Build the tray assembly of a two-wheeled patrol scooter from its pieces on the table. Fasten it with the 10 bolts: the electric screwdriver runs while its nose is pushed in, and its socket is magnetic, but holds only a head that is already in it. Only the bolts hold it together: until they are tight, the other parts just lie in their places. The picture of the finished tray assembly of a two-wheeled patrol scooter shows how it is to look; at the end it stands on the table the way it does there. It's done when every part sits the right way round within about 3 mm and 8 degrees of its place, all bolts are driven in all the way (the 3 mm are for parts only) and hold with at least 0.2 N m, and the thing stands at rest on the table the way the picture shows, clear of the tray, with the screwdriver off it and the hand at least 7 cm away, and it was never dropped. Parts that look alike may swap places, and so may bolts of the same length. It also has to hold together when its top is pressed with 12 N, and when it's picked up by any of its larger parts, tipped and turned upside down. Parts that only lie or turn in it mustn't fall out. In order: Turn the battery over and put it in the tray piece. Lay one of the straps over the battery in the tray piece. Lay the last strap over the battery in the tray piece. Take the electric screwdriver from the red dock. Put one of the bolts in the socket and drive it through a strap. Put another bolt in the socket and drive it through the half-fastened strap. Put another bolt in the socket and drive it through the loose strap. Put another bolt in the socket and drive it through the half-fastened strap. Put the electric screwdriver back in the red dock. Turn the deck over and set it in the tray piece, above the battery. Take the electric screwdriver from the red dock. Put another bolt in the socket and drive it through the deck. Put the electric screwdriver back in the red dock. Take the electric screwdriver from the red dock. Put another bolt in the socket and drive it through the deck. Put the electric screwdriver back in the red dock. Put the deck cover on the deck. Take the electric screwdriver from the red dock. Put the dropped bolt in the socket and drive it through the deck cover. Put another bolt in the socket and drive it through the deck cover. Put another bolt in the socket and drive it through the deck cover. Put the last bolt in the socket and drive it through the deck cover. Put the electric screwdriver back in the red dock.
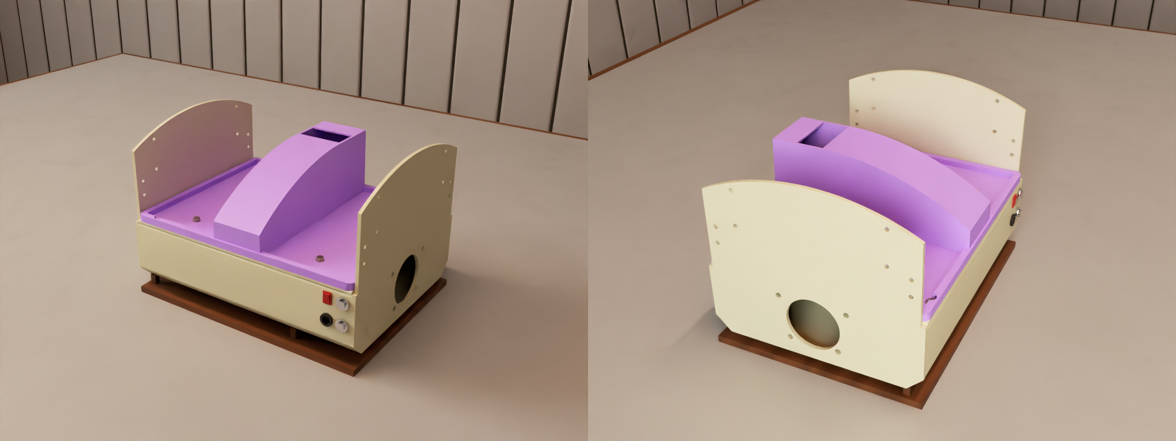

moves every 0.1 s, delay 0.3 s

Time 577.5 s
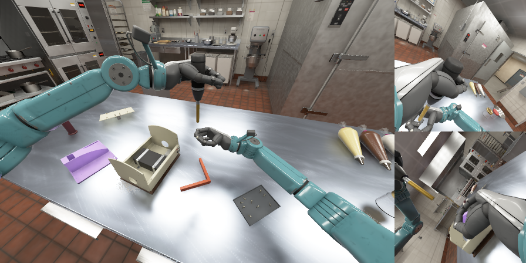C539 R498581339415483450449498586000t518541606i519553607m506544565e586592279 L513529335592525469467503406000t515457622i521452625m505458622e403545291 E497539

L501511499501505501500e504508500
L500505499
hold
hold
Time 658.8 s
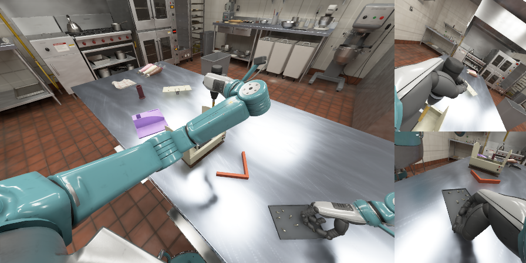C544 R592632270468587462424500565000t519537605i519556607m507543571e620576206 L517551375516526595598504482000t515457622i521453625m505458622e475576308 E521545

Rt499502500i500499500
Ri500498500m500501498
hold
Rt500502500
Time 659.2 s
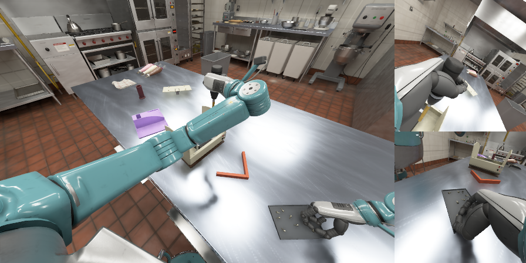C544 R592632270468587462424500565000t519539605i519555607m507543567e620576206 L517551375516526595598504482000t515457622i521453625m505458622e475576308 E521545

Ri500498500
hold
Rt500502499
R500501500i500498499
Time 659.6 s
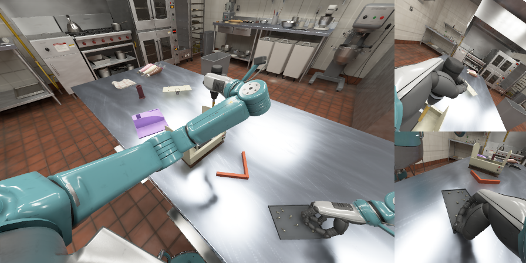C544 R592632270468587462424500565000t518540605i519554607m507544565e620576206 L517551375516526595598504482000t515457622i521453625m505458622e475576308 E521545

R501502500
R501502500
R500502500
hold
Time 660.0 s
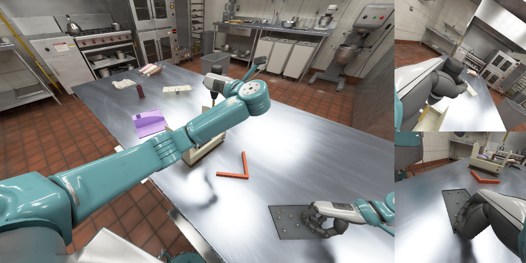C544 R592632270468587462424500565000t518541605i519553607m507544565e620576206 L517551375516526595598504482000t515457622i521453625m505458622e475576308 E521545

hold
hold
hold
hold
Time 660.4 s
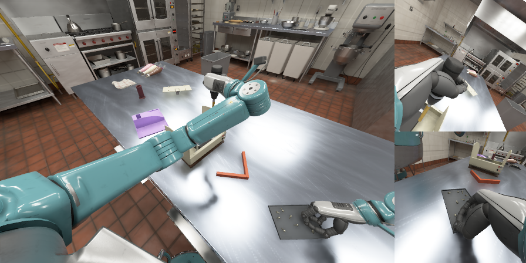C544 R592632270468587462424500565000t519541605i519553607m507544565e620576206 L517551375516526595598504482000t515457622i521453625m505458622e475576308 E521545

hold
hold
R500501499499500500500t499501500i500499500m500500501
Rt499498501i499502501m500499504
R500501498t499494501i499506501
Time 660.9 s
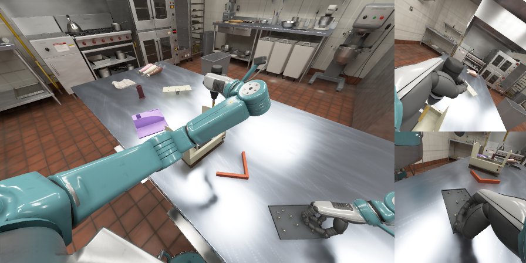C544 R592632270468587462424500565000t519541605i519553607m507544565e620576206 L517551375516526595598504482000t515457622i521453625m505458622e475576308 E521545

Rt499493501i499506501m500500508
Rt499493501i499506500
R500501500i499504501
Rt500496501
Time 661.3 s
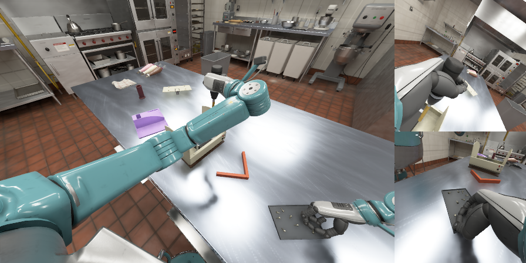C544 R592632270468586461424501565000t518539605i519556607m507543568e620576206 L517551375516526595598504482000t515457622i521453625m505458622e475576308 E521545

Ri500502501
Rt500501500i500499500
Rt500504499i500497499m500500497
hold
Rt500504499i501497499m500500497
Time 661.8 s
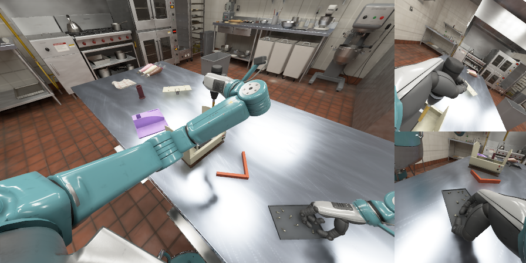C544 R592632270468586461424501565004t518533606i518560608m507544574e620576206 L517551375516526595598504482000t515457622i521453625m505458622e475576308 E521545

Rt500503499m500500497
Rt499498501i499502501m499499503
Ri499503501m499500504
R500500500t499497501m500499503
Rm500501502
